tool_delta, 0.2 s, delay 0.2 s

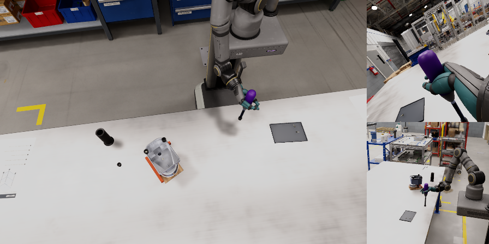R 278 720 452, 90 24 -36, -37 -1 -93, 0, tips 13 43 102, 17 66 106, 3 44 104. Base. Camera 870, -4 89 46, 100 4 0

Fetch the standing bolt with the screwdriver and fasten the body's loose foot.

R503497506500500500500t499507497i500499500m501497499 B500500500
